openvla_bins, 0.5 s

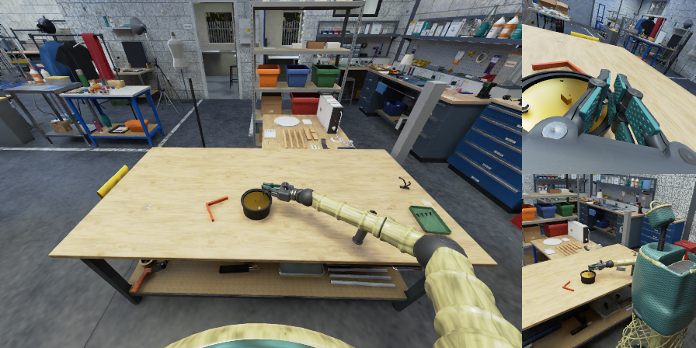R 25 77 1006, -89 -16 43, 44 -55 71, 9. Base. Camera 806, 0 -79 -61

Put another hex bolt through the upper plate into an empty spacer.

129 131 130 128 128 128 12 128 128 128
